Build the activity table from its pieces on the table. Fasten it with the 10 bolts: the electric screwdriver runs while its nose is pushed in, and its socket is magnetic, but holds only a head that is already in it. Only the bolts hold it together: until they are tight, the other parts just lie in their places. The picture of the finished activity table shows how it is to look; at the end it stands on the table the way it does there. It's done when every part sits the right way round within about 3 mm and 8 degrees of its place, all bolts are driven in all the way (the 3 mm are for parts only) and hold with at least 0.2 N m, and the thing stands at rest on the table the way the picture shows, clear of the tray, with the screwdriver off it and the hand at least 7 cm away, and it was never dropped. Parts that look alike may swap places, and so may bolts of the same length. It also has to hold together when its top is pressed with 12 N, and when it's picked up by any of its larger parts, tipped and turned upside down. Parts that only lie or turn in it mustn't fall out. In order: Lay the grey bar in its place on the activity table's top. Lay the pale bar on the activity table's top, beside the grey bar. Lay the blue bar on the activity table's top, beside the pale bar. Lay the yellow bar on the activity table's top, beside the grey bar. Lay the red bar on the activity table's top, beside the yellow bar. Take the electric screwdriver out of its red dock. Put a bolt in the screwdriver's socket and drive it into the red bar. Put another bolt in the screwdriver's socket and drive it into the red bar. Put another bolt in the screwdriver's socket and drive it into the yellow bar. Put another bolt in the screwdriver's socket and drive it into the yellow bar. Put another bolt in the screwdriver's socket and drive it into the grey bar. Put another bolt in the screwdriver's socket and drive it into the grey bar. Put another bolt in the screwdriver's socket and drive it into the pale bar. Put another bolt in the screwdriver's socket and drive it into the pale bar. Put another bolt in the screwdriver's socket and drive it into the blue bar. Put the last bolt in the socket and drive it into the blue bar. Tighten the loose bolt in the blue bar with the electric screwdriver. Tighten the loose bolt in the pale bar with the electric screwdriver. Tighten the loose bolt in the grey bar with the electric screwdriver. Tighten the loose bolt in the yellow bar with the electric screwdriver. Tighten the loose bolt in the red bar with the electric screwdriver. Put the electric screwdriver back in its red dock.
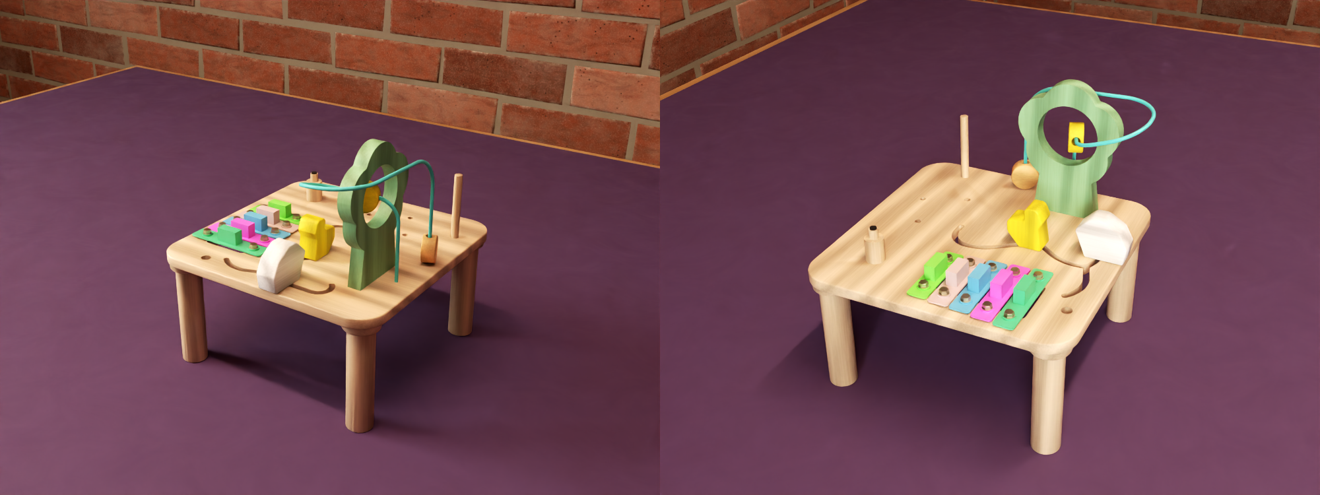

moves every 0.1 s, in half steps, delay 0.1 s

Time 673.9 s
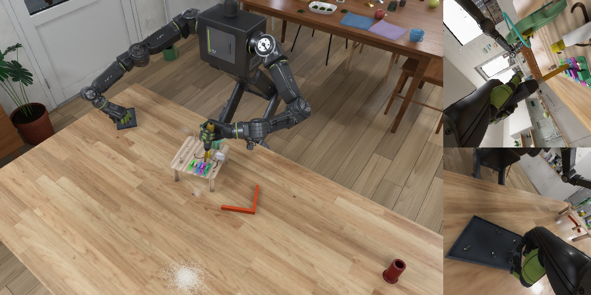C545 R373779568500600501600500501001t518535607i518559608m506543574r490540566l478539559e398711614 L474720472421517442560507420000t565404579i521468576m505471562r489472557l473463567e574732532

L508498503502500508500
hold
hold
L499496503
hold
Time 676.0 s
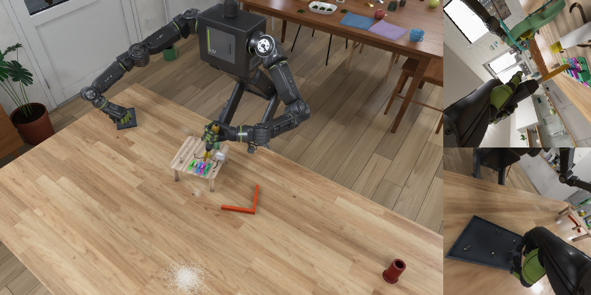C545 R372779569500600501600500501001t518535607i518559608m506543574r490540566l478539559e398711614 L476720472420511442559513421000t565404579i521468575m505471562r489472557l473463567e574736534

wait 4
L499498503
L498502501
L498504501
L501502502
hold
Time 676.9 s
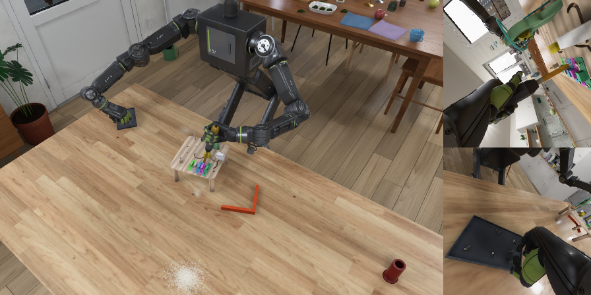C545 R372779569500600501600500501001t518535607i518559608m506543574r490540566l478539559e398711614 L476721472420511442559513421000t565404579i521468575m505471562r489472557l473463567e574736534

L502498504
L502498504
L504498503
hold
L502496504
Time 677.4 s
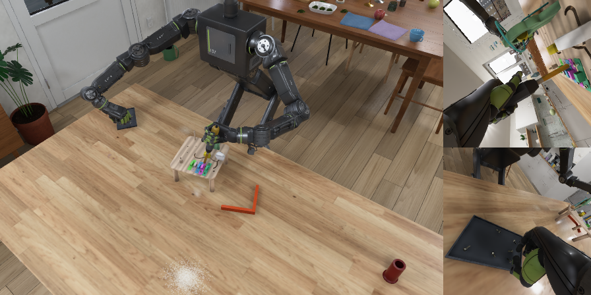C545 R372779569500600501600500501001t518535607i518559608m506543574r490540566l478539559e398711614 L476721472420511442559513421000t565404579i521468575m505471562r489472557l473463567e574736535

L502494504
hold
hold
hold
L501496502
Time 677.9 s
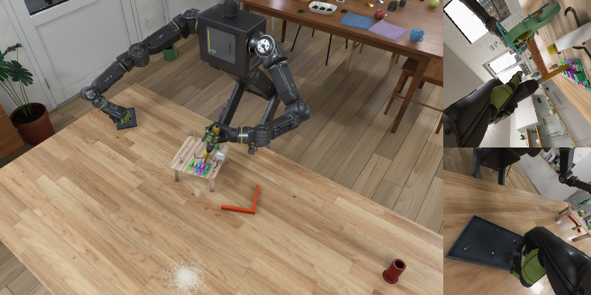C545 R373779569500600501600500501001t518535607i518559608m506543574r490540566l478539559e398711614 L476721472420511442559513421000t565404579i521468575m505471562r489472557l473463567e575736535

L504496503
L504494503
hold
hold
L501496502499500498500
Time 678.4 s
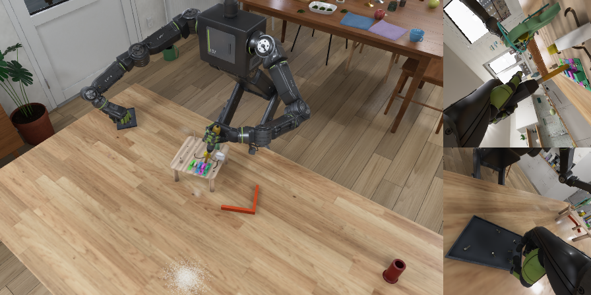C545 R373779568500600501600500501001t518535607i518559608m506543574r490540566l478539559e398711614 L477721472420511442559513421000t565404579i521468575m505471562r489472557l473463567e575736535

L491494505497500490500
L480494506497500481500e501468479
L472494507497500477500
L471496508496500475500
L469498509495500473500
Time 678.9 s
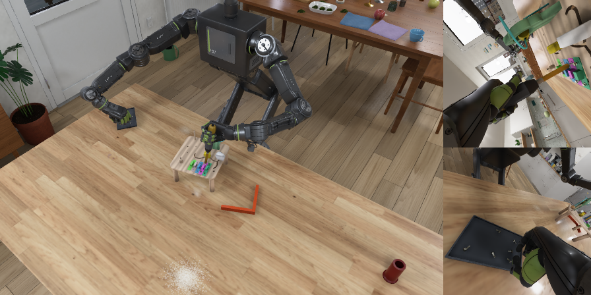C545 R373779569500600501600500501001t518535607i518559608m506543574r490540566l478539559e398711614 L473721472421519441560505420000t565404579i521468575m505471562r489472557l473463567e575731531

L471498508496500475500
L481498507496500484500
L494496505499500494500
hold
hold
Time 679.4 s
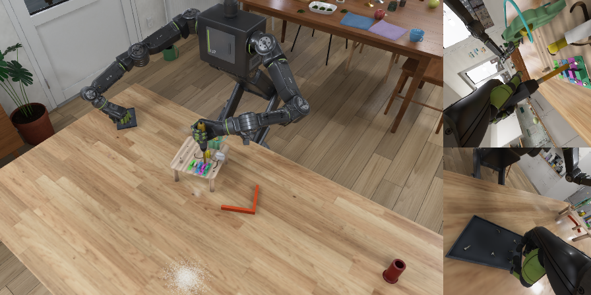C545 R372779569500600501600500501001t518535607i518559608m506543574r490540566l478539559e398711614 L467722473425530440560492421000t565404579i521468575m505471562r489472557l473463567e571725527

hold
hold
hold
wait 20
L503492501500500500500
L506488499502500504500
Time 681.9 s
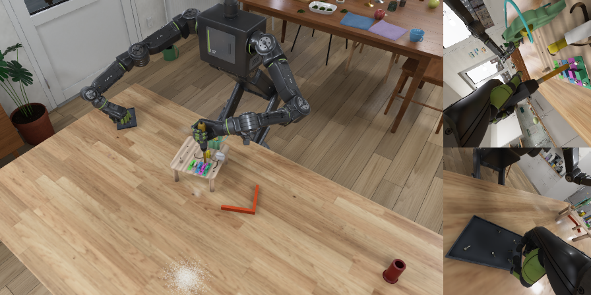C545 R372779568500600501600500501001t518535607i518559608m506543574r490540566l478539559e398711614 L468722473425530441560492420000t565404579i521468575m505471562r489472557l473463567e571725527

L517488498502500513500
L527492500504500521500
L536494500506500526500
L537494497506500529500
L528496497505500522500
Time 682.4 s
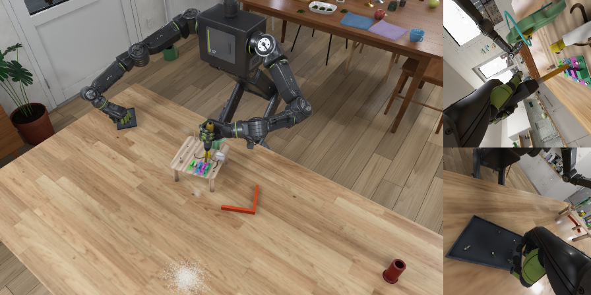C545 R372779569500600501600500501001t518535607i518559608m506543574r490540566l478539559e398711614 L474719472421519441560505420000t565404579i521468575m505471562r489472557l473463567e574730531

L520498499504500516500
L510496502502500508500
hold
hold
hold
hold
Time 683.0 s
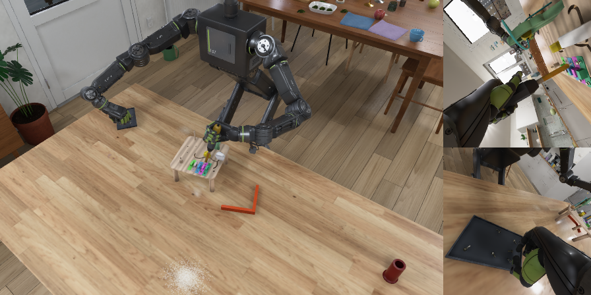C545 R372779569500600501600500501001t518535607i518559608m506543574r490540566l478539559e398711614 L477719471420511442559513421000t565404579i521468575m505471562r489472557l473463567e575735534

hold
hold
L500496504500500500500
hold
hold
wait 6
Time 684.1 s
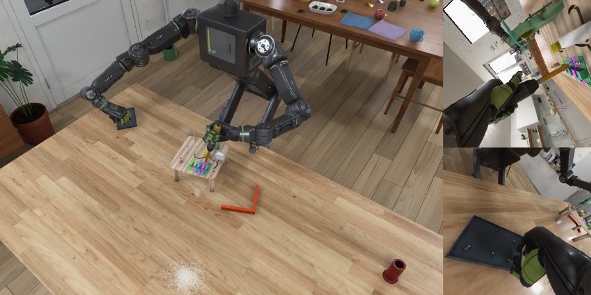C545 R373779569500600501600500501001t518535607i518559608m506543574r490540566l478539559e398711614 L477719472420511442559513421000t565404579i521468575m505471562r489472557l473463567e575735534

Li500500496
hold
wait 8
L501498502
L501502502e502496499
L501506502
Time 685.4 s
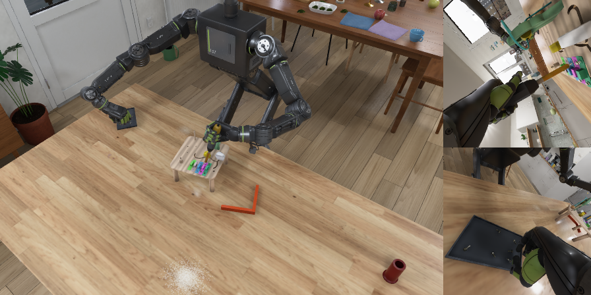C545 R372779569500600501600500501001t518535607i518559608m506543574r490540566l478539559e398711614 L477719471420511442559513421000t565404579i521468575m505471562r489472557l473463567e575735534

L501504502
L499502503
hold
hold
L501498502
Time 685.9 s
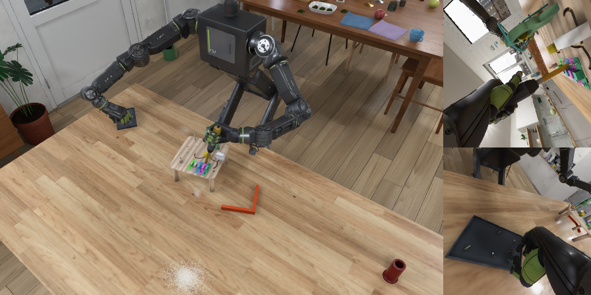C545 R373779569500600501600500501001t518535607i518559608m506543574r490540566l478539559e399711614 L477721471419511442559513420000t565404579i521468575m505471562r489472557l473463567e576735535

hold
L502496504
L502496504
hold
L497498504498500496500
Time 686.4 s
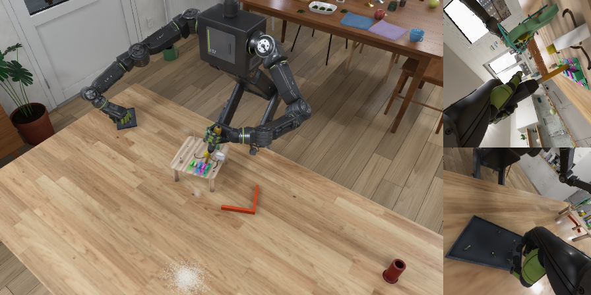C545 R373779569500600501600500501001t518535607i518559608m506543574r490540566l478539559e399711614 L478721471419511442559513421000t565404579i521468575m505471562r489472557l473463567e576735535

L484496508498500487500
L471492510496500479500
L468492512494500476500
L468494512496500475500
L467496510496500475500
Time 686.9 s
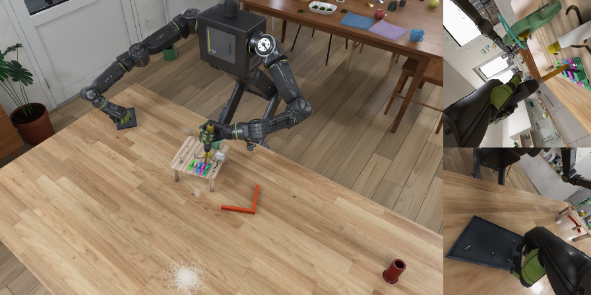C545 R372779568500600501600500501001t518535607i518559608m506543574r490540566l478539559e399711614 L472721473422521441560502420000t565404579i521468575m505471562r489472557l473463567e575731531

L471498508497500477500
L483498506497500486500
L496498505
hold
hold
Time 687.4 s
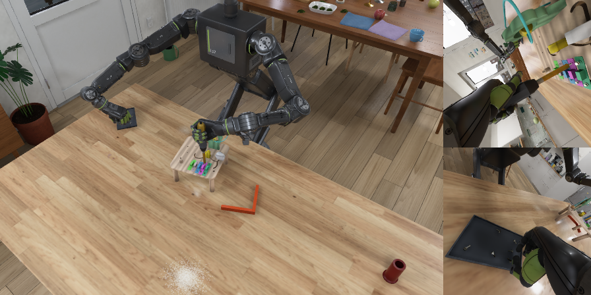C545 R372779568500600501600500501001t518535607i518559608m506543574r490540566l478539559e399711614 L467722474425529440560492421000t565404579i521468575m505471562r489472557l473463567e571726527

hold
hold
hold
hold
hold
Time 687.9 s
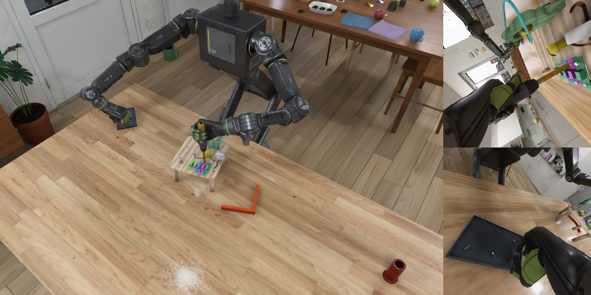C545 R372779569500600501600500501001t518535607i518559608m506543574r490540566l478539559e399711614 L467722473425529440560492421000t565404579i521468575m505471562r489472557l473463567e571726527

hold
hold
hold
hold
hold
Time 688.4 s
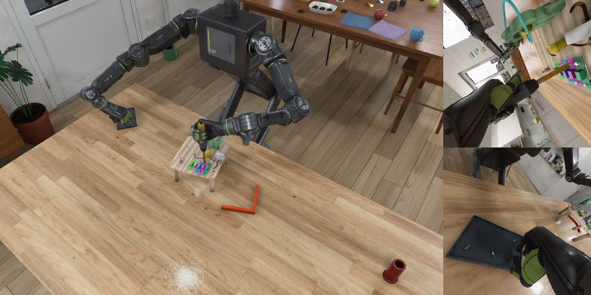C545 R372779569500600501600500501001t518535607i518559608m506543574r490540566l478539559e399711614 L467722473425529440560492421000t565404579i521468575m505471562r489472557l473463567e571726527

hold
hold
hold
hold
hold
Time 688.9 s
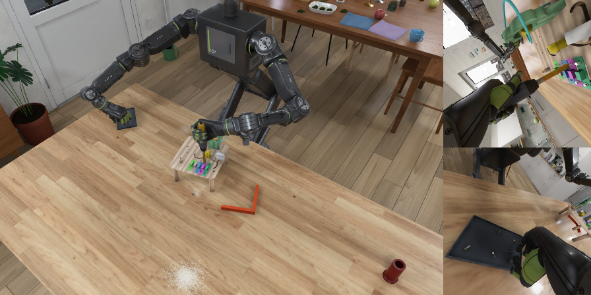C545 R372779568500600501600500501001t518535607i518559608m506543574r490540566l478539559e399711614 L467722474425529440560492421000t565404579i521468575m505471562r489472557l473463567e571726527

hold
hold
hold
hold
hold
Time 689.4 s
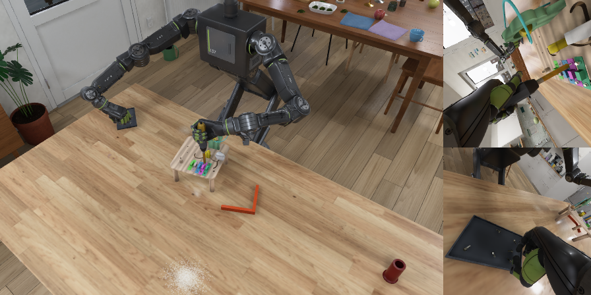C545 R372779568500600501600500501001t518535607i518559608m506543574r490540566l478539559e399711614 L467722474425529440560492421000t565404579i521468575m505471562r489472557l473463567e571726527

hold
hold
hold
hold
hold
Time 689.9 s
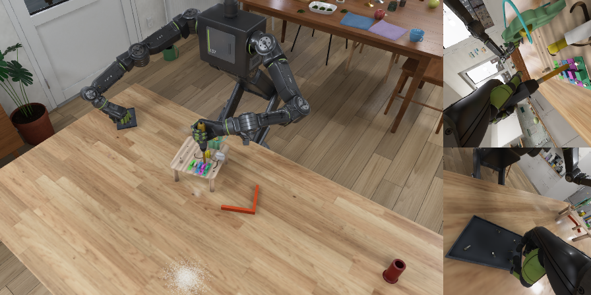C545 R372779568500600501600500501001t518535607i518559608m506543574r490540566l478539559e399711614 L467722473425529440560492421000t565404579i521468575m505471562r489472557l473463567e571726527

L501500502
L504502503
L502500504
hold
L497498504
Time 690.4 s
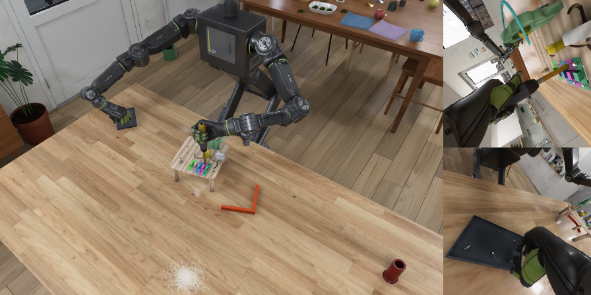C545 R372779568500600501600500501001t518535607i518559608m506543574r490540566l478539559e399711614 L468723473425529440560492421000t565404579i521468575m505471562r489472557l473463567e571726528

hold
L503498501
L504498500i500500496
L504498503
L500496504
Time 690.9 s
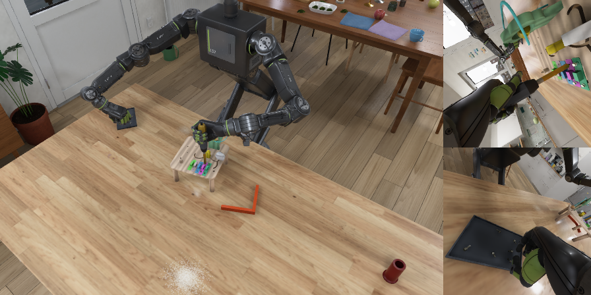C545 R372779569500600501600500501001t518535607i518559608m506543574r490540566l478539559e399711614 L468723473425529440560492421000t565404579i521468575m505471562r489472557l473463567e571726528

L497496504
L498496501
L501496502
hold
hold
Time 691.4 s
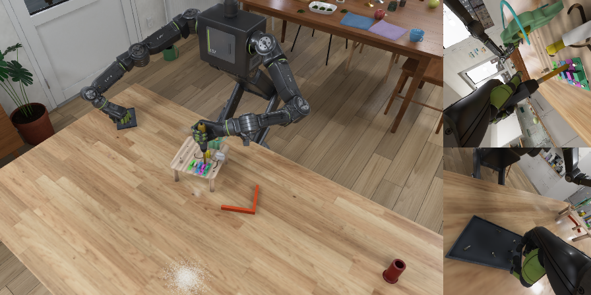C545 R372779569500600501600500501001t518535607i518559608m506543574r490540566l478539559e399711614 L468723473425529440560492421000t565404579i521468575m505471562r489472557l473463567e571726528

L501498502
hold
L499498503
hold
hold
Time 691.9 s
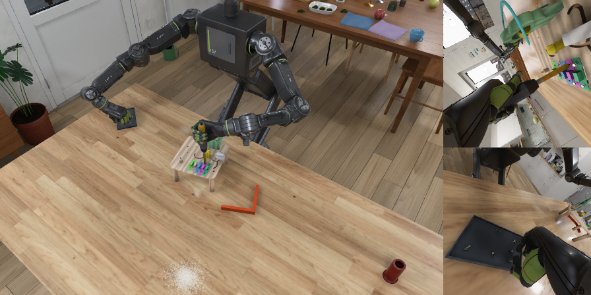C545 R372779569500600500600500501001t518535607i518559608m506543574r490540566l478539559e399711614 L467723473425529440560492421000t565404579i521468575m505471562r489472557l473463567e571726528

hold
hold
hold
hold
hold
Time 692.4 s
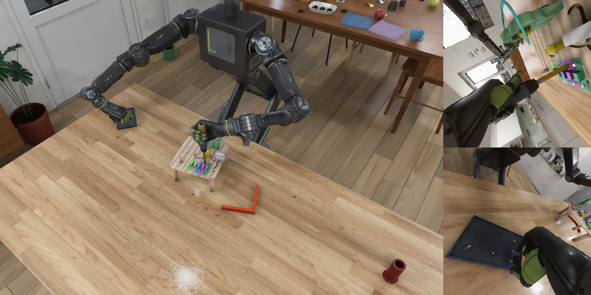C545 R372779569500600501600500501001t518535607i518559608m506543574r490540566l478539559e399711614 L467723473425530440560492421000t565404579i521468575m505471562r489472557l473463567e571726527

hold
hold
hold
hold
hold
